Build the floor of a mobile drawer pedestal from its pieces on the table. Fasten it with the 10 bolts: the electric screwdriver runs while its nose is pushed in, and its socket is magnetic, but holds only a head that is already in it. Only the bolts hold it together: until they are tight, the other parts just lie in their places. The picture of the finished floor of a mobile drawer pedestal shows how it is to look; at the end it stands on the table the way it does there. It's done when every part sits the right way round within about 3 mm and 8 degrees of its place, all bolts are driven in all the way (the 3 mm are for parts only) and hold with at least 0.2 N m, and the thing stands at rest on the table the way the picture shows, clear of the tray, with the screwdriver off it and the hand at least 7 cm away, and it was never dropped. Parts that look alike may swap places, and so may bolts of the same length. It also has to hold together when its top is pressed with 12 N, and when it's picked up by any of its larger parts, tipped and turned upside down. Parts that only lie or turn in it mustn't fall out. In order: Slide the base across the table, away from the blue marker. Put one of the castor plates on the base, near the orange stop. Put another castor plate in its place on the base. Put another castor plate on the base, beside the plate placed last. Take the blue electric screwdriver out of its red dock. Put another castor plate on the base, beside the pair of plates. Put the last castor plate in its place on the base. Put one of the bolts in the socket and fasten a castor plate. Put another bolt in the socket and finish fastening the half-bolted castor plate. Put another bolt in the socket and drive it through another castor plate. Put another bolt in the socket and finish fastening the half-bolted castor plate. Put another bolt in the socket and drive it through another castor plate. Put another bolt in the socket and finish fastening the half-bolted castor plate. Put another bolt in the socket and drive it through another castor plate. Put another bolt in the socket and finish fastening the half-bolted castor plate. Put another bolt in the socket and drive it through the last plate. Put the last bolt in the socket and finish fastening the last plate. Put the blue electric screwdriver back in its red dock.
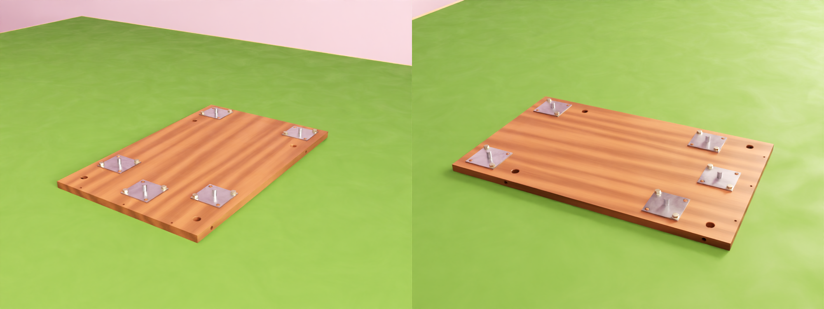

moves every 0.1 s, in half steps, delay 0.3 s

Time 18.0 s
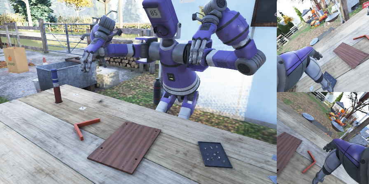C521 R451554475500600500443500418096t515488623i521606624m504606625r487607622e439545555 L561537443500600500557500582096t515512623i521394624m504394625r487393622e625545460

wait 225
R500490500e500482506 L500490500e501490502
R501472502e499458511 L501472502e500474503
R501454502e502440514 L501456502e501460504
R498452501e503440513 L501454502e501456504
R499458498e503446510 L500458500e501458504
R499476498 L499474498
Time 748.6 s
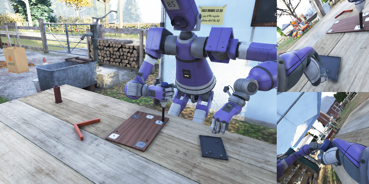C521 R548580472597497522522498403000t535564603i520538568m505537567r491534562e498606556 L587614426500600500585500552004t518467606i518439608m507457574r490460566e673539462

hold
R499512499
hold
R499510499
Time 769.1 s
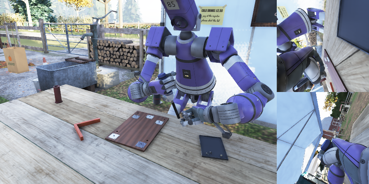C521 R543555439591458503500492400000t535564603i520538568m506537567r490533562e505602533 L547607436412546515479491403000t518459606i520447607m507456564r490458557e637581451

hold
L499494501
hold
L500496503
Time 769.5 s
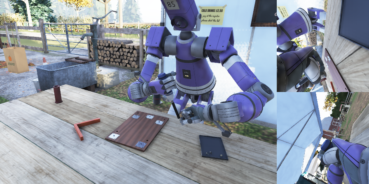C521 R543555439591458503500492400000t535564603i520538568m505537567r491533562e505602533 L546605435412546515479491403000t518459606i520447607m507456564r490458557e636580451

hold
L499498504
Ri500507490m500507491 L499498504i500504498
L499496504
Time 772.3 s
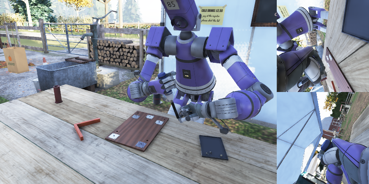C521 R542554439591459503499492400000t535564603i520538568m505537568r491533562e504601532 L544602436413546515479491403000t519459606i519447607m507455562r490457556e634580450

Lt499496497i500502500m500501501
L493492501t499496498i500503500r500501501
Rr498511493
hold
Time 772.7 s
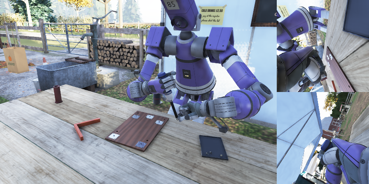C521 R542554439592460503499492400000t535564603i520538568m505537567r491533562e504601532 L543601436413546515479491403000t519459606i519448606m507455562r490457556e634580450

Lt499495498
hold
Rm501507491r499511493
Lt499497498m500500501
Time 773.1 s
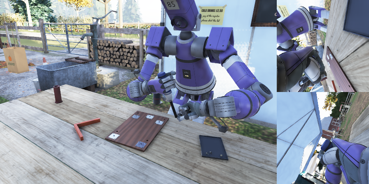C521 R542554439592461503499492400000t535564603i520538568m505537567r490533562e503601532 L542601436413546515479491403000t519459606i519449607m507456563r490458557e633580449

Ri502506489 Lm500500502r500500501
Lm500500503r500500502
Lr500501502
Rr499511493
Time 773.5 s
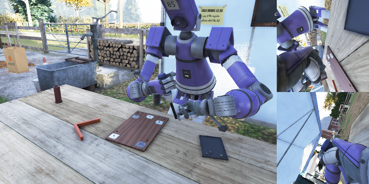C521 R542555439592460502499493400000t535564603i520538568m506537567r490533562e504601533 L542600436412546515479491403000t519458606i519448607m507456564r490458557e633580449

Rm500507491
hold
Ri501507489 L501506501
L507510501
L511514500i500502500m500500499r500499499
Ri500506489 L513514501t499497499
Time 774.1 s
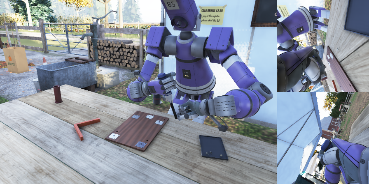C521 R542555439592460502499493400000t535564603i521538568m506537567r491533562e504601533 L542600436412546515479491403000t519458606i519448607m507456566r490459559e633580449

L511516503i500501500
Rm499507491 L510516501m499500501
L507514499i500502499r500501501
R500498500 L507514499i500502499
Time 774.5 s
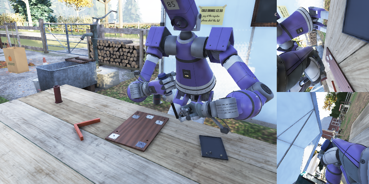C521 R543555439591459503500493400000t535564603i520538568m506537568r490533562e504601533 L544602436412546515479491403000t518459606i519449607m507456566r490458558e635580450

L510512499m500500501
Rr500511492 L513510499r500500501
Rm500507491 L517504497
L518500496m500500501
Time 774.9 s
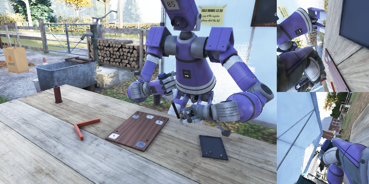C521 R543555439591458503500492400000t535564603i520538568m505537568r490534562e505602533 L546606436412546515479491403000t518458606i519448607m506456566r490459559e636581451

L514498497t500498499
hold
Ri501507489 L501500501
hold
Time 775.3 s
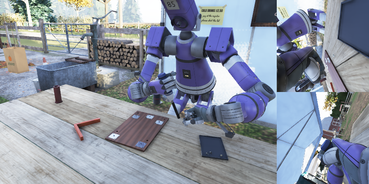C521 R543555439591458503500492400000t535564603i520538568m505537568r491534562e505602532 L549606435412546515479491403000t518458606i519448607m506456567r490458560e638581452

hold
Rm501507491r499510492
Lr500500501
hold
hold
hold
Rm500507491
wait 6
Rm499507491
hold
Rr498510492
hold
hold
hold
Ri502507489m500507491
Rr500510492
hold
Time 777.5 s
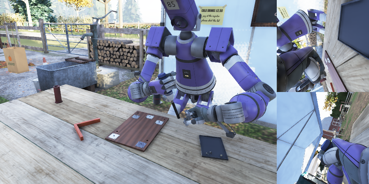C521 R543555439591458503500492400000t535564603i520538568m505537568r490533562e505602532 L550606435412546515479491403000t518458606i519448607m506456567r490458561e639581452

hold
Rm501507491
Ri501507489
hold
hold
hold
hold
hold
Ri500507489m499507490
hold
hold
hold
hold
Rm500507491
hold
hold
Ri501507489
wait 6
Rm501507491
hold
hold
hold
hold
Rm500507491
hold
Rr499510492
hold
hold
hold
hold
hold
Rm499507491
hold
Ri502507489
hold
hold
hold
hold
Ri501507489
Rm500507491
hold
hold
hold
hold
Ri500507490
Rm501508491
hold
hold
hold
hold
hold
Rm500507491
Ri501507489
hold
hold
hold
hold
hold
Rm499507491
hold
hold
hold
hold
Rm500507491r499511492
hold
hold
hold
hold
Ri502507489
Rm501507491
hold
hold
hold
hold
Ri501507490m500507491
hold
hold
Ri500507489
hold
hold
Rm499507491
hold
hold
hold
hold
Rm500507491
hold
hold
Ri501507489
hold
Rm501507491
R499498501 Lt500499499i500501500m500500501
R496498504500502503500 L503500500t500502499i500498500m500501503r500501502
R483498511501506507500 L504500499t499505500i499495500m500501504r500501505
R468496521504510510500 L507500499t500509500i499491500m500501504
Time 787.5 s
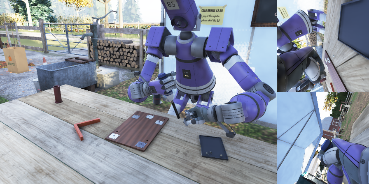C521 R543555439591458503500492400000t535564603i520538568m505537568r491534562e505602532 L550606435412546515479491403000t518458606i519448607m506456567r490458561e639581452

R449494537506514514500e438492554 L510500501499496496500m500501503
R432494551506520520500 L513500504499492490500m500500502
R421492560507524524500i502507490 L510498507497484483500m500499502
R414490564510528527500m500507490e412464599 L504496513497474472500
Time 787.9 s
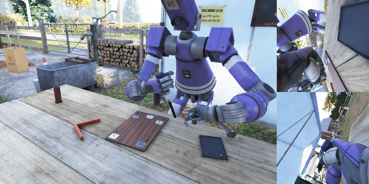C521 R539554441592461499496493400000t535564603i520538568m506537568r491534562e501602536 L551606435412546515479491403000t517463606i519444607m506457571r490459565e639580452

R417490564509526525500 L497494520497466460500
R417492564509526525500 L490494524499460453500
R428492555509522523500 L484496527503456452500
R445492544506518517500i501507489m499507491e461456571 L484500527507454453500
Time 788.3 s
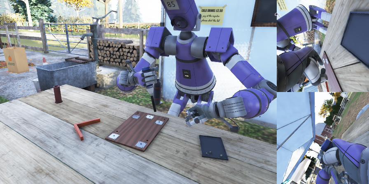C521 R526554450595474484483497402000t535564603i520538568m506537568r491533562e485597553 L553607436416554507486491401004t518467606i518439608m506457573r490459566e645578453

R460496531504512513500 L484504524513450453500e477486480
R477500517503506508500 L484508521518450456500
R490500507 L484512521523450458500
Ri500507489 L484516521527448462500
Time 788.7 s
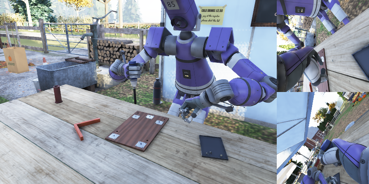C521 R509553463593493464464499407000t535564603i521538568m506537567r491533562e474588572 L551607441444581484516492402005t518468606i518439608m506457574r490459566e646573450

R500498500500500500500 L486518520527448467500
L487520518528448472500
Rm500507491 L487518516527454479500
R500500500501500501500 L490514513521462484500
